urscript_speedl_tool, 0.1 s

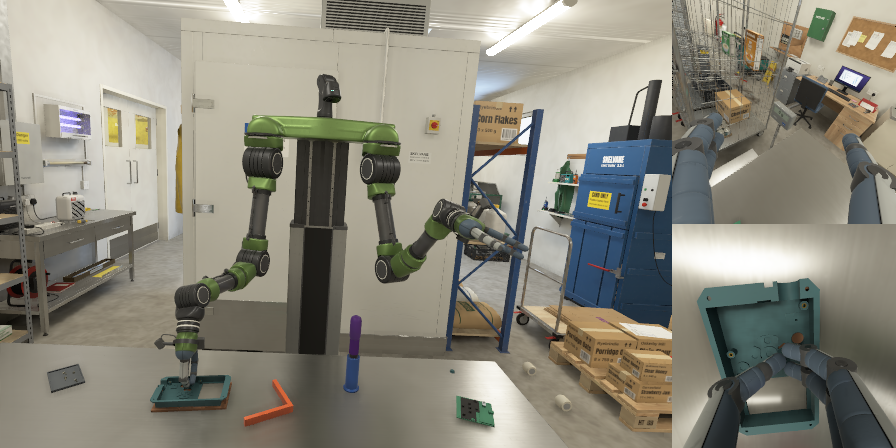R -381 633 934, -1 100 3, -15 -3 99, 0, tips 0 -7 144, 12 7 146, -12 7 146. L 432 181 853, 62 29 -72, -70 -19 -68, 126, tips 0 75 146, 12 -74 147, -12 -74 147. Base. Camera 1433, 1 17 99, 100 -6 0

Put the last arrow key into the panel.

speedl(in_tool([0.001, 0.008, 0.013, 0.00, 0.00, 0.00]), a=5) # right
rq_move(255) # right
set_thumb([0.000, 0.000, 0.000]) # right
set_index([0.000, 0.000, 0.000]) # right
set_middle([0.000, 0.000, 0.000]) # right
speedl(in_tool([0.000, 0.000, 0.000, 0.00, 0.00, 0.00]), a=5) # left
rq_move(0) # left
set_thumb([0.000, 0.000, 0.000]) # left
set_index([0.000, 0.000, 0.000]) # left
set_middle([0.000, 0.000, 0.000]) # left
set_base([0.000, 0.000, 0.00])
